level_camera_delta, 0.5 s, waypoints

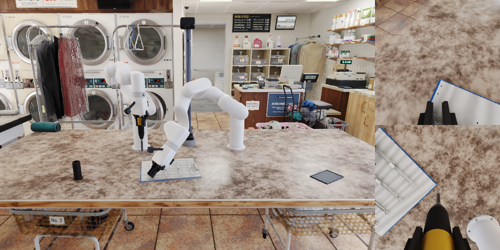R -272 380 1420, 2 100 0, -82 1 57, 35. L -180 584 1190, -59 71 -39, -55 0 84, 10. Camera 627, 0 27 96, 100 0 0

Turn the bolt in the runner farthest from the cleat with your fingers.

R500499500500500500465 L500502499500507500491
